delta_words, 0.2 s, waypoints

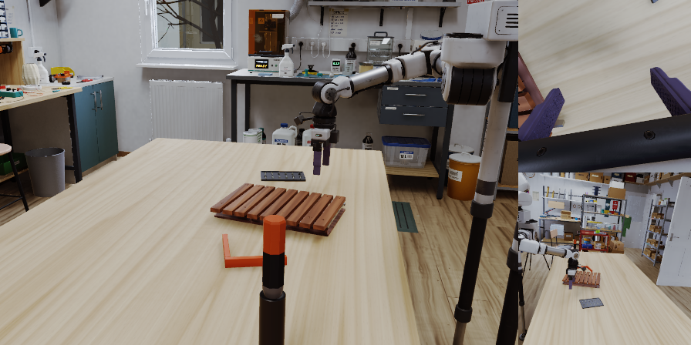R 196 412 1426, 0 100 -1, 36 1 93, 104. Base. Camera 494, 0 29 96, 100 -1 0

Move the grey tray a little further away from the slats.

R left 24 away 23 ccw 3 open 6 B500500500
